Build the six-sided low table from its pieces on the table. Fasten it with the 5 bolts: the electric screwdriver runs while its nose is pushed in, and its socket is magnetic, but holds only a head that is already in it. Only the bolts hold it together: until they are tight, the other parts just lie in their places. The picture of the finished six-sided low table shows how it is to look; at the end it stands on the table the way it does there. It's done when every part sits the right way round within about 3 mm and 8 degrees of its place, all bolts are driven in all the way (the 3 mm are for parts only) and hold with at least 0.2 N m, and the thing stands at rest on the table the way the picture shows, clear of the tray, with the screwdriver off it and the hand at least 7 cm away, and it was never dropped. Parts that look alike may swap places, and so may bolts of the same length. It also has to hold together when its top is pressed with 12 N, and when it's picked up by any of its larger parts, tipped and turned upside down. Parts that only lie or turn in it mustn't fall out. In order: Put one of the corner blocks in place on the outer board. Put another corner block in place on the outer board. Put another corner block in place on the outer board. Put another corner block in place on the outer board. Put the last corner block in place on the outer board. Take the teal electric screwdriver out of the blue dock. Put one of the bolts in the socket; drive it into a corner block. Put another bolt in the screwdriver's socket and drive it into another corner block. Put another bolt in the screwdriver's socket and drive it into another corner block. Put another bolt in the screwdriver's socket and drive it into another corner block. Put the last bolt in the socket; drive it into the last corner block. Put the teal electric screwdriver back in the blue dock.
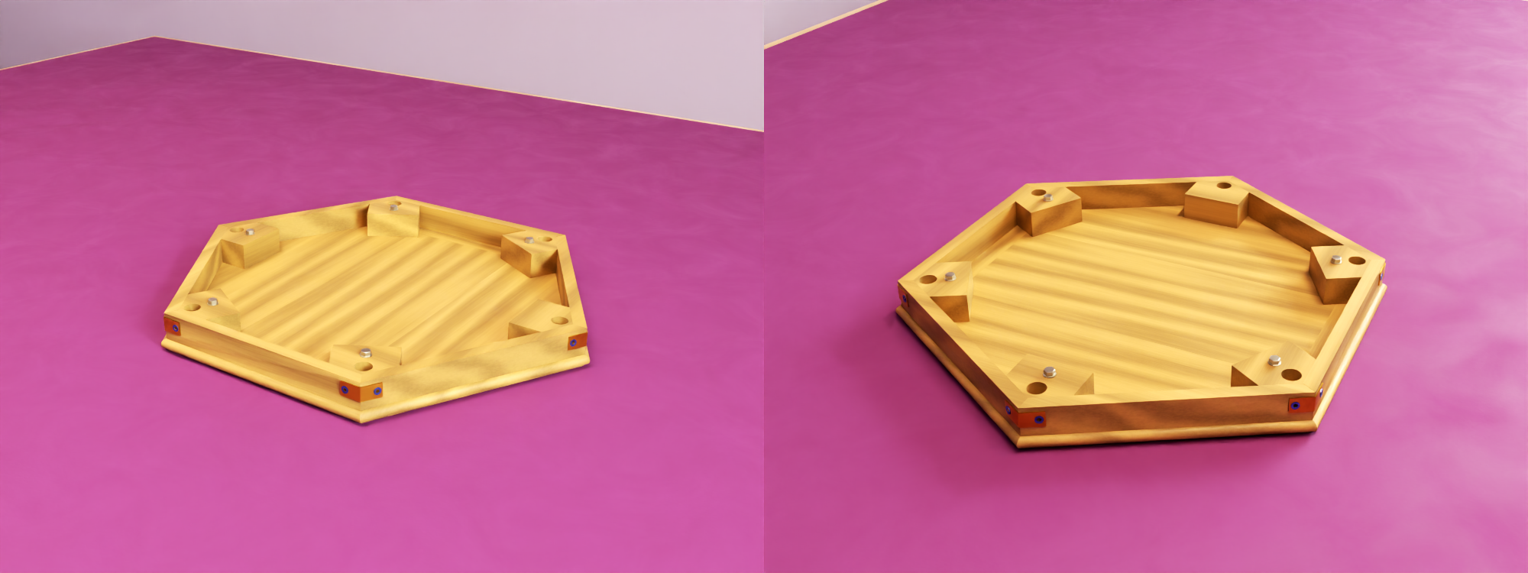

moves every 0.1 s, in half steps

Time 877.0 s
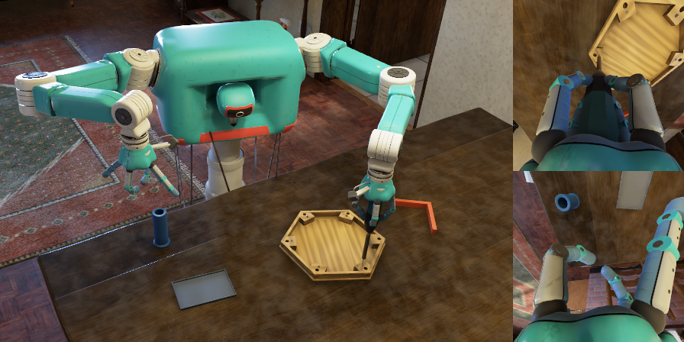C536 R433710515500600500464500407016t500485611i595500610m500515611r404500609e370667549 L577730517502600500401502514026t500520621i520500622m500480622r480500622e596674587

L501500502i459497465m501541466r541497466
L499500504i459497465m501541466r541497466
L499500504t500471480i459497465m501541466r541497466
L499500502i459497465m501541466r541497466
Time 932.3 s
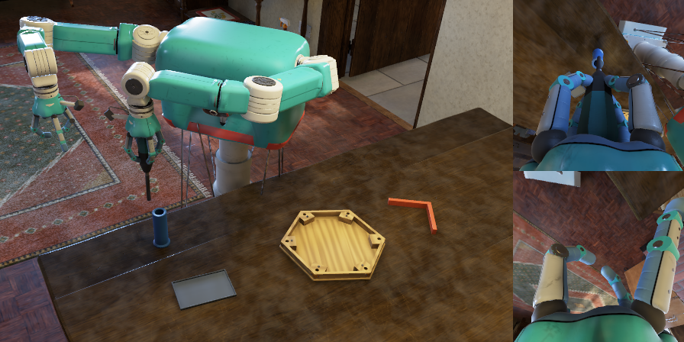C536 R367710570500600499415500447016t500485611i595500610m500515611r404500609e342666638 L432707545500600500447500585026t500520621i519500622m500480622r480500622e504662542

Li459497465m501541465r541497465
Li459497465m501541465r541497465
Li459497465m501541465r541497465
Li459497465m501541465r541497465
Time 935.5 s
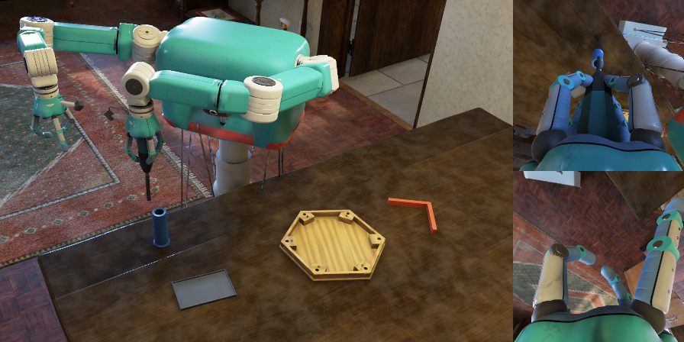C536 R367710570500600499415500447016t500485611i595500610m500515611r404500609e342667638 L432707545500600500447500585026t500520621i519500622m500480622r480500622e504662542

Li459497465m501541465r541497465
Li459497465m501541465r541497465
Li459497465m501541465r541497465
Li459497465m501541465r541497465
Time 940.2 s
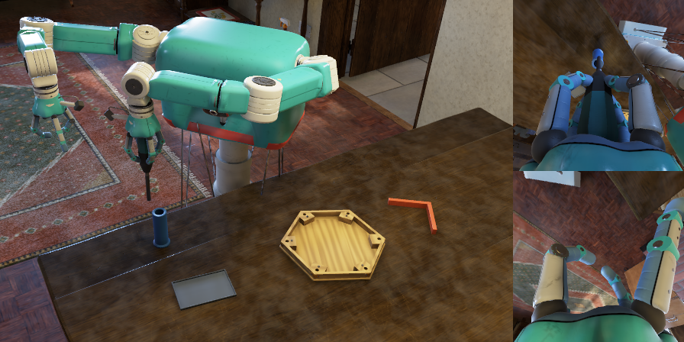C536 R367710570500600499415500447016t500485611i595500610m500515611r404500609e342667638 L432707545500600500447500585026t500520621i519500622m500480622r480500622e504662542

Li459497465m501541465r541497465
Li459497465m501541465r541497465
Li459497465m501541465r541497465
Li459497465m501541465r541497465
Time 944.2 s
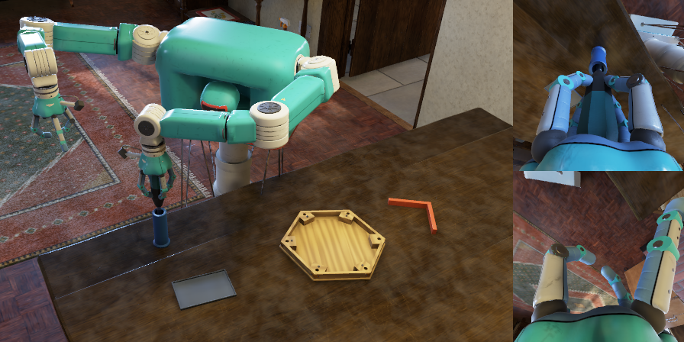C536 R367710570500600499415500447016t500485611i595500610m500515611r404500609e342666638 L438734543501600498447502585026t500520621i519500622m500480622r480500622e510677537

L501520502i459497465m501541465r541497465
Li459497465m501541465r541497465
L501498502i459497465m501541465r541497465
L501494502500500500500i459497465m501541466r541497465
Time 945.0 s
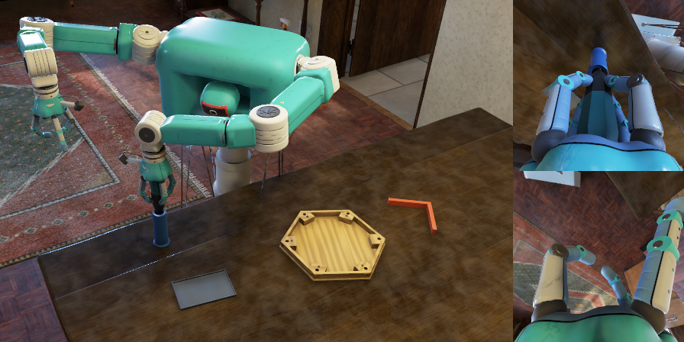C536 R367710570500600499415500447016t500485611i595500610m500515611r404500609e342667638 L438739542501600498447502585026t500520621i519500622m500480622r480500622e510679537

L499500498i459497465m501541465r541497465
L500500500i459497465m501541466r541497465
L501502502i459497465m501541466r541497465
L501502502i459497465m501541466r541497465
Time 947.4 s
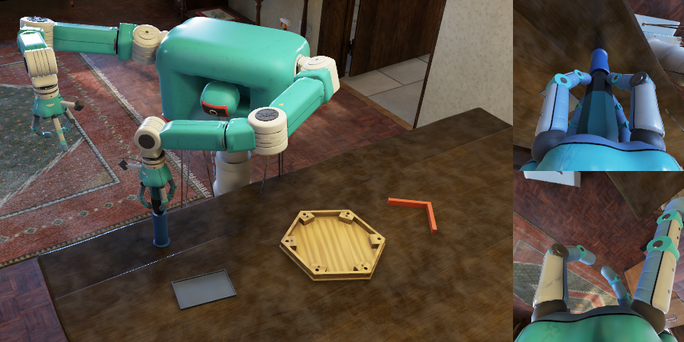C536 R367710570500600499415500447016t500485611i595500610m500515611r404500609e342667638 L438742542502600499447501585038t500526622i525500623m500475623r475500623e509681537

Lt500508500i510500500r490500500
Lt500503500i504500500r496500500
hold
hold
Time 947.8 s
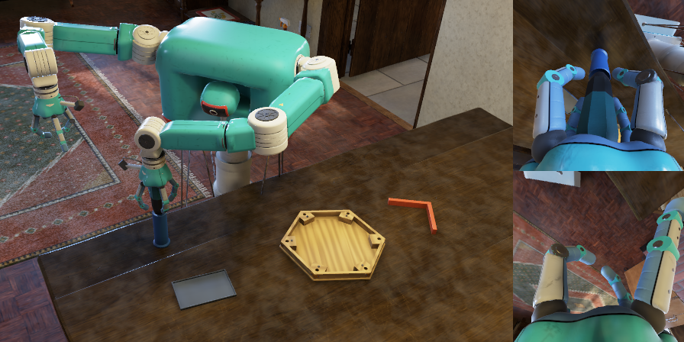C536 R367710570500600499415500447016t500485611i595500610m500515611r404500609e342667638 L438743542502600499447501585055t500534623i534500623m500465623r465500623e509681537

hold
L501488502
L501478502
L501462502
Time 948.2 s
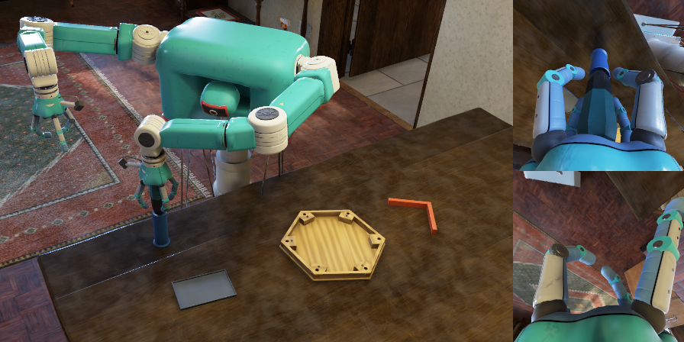C536 R367710570500600499415500447016t500485611i595500610m500515611r404500609e342667638 L438741542502600499447501585056t500535623i534500623m500465623r465500623e509680537

L501448502
L501432502
L503422501
L503426501
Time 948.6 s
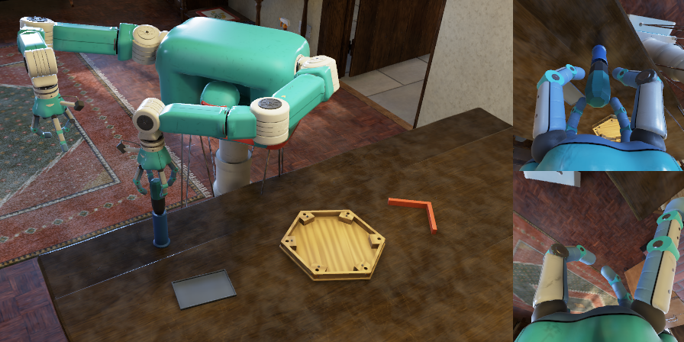C536 R367710570500600499415500447016t500485611i595500610m500515611r404500609e342667638 L438727542501600499447501585056t500535623i534500623m500465623r465500623e510672537

L501440502
L500450500
L501450502
L499454503
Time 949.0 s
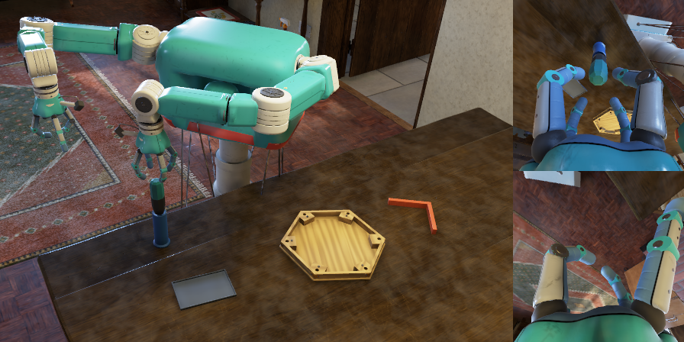C536 R367710570500600499415500447016t500485611i595500610m500515611r404500609e342667638 L438716542501600499447501585056t500535623i534500623m500465623r465500623e510666538

L501464502
L501476502
hold
hold
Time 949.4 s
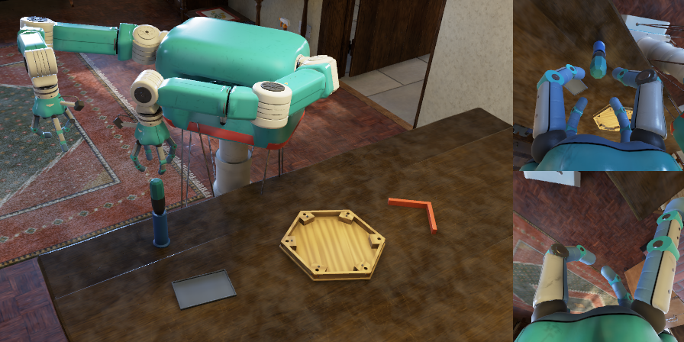C536 R367710570500600499415500447016t500485611i595500610m500515611r404500609e342667638 L438711542501600499447501585056t500535623i534500623m500465623r465500623e510663538

hold
hold
hold
hold
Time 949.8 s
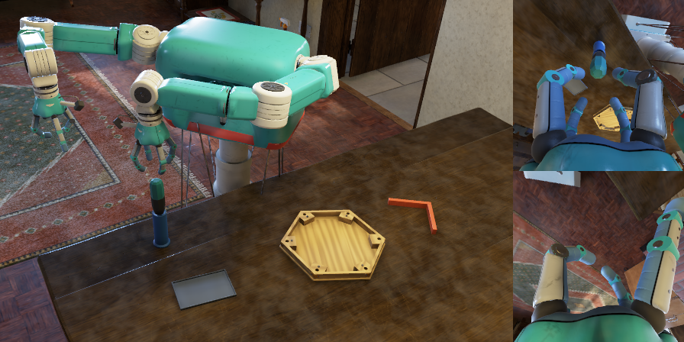C536 R367710570500600499415500447016t500485611i595500610m500515611r404500609e342667638 L438711542502600499447501585056t500535623i534500623m500465623r465500623e510663538

hold
hold
hold
hold
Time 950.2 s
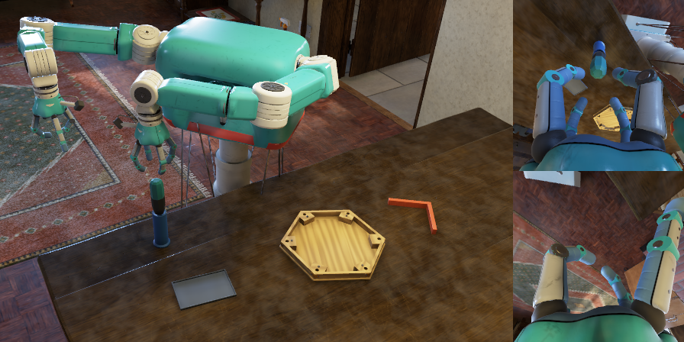C536 R367710570500600499415500447016t500485611i595500610m500515611r404500609e342667638 L438711542502600499447501585056t500535623i534500623m500465623r465500623e510663538

done
